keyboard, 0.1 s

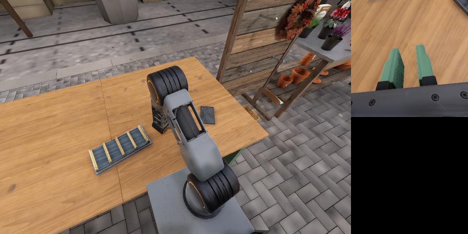R 8 710 541, 43 56 71, 86 -2 -50, 22. Base. Camera 773, 0 79 61, 100 0 0

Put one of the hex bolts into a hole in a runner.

> d23 f1 w5 e3
